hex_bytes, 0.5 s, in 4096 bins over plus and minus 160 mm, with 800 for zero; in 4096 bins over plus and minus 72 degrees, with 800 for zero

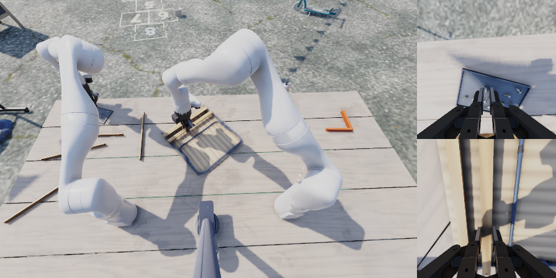R -114 760 538, 0 100 0, 66 0 -75, 17. L -628 761 684, 0 100 -7, 100 0 -2, 10. Camera 811, 0 85 52, 100 0 0

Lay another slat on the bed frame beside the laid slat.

81E7F186B800800800E1F801801800800800800E1C
